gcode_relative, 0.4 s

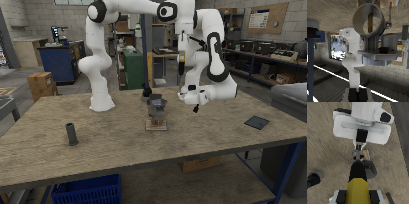R 437 113 1180, 0 0 -100, 90 -43 0, 30. L 444 121 960, -56 -80 -22, 82 -57 0, 4. Camera 1310 -239 1325, -89 20 -40, 22 98 -1

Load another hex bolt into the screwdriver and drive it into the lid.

T1 G91 G1 X1.9 Y-0.5 Z-7.5 A0.0 B0.0 C0.0 S0.0
T2 G91 G1 X0.0 Y-0.3 Z0.4 A-0.3 B0.5 C0.0 S5.9
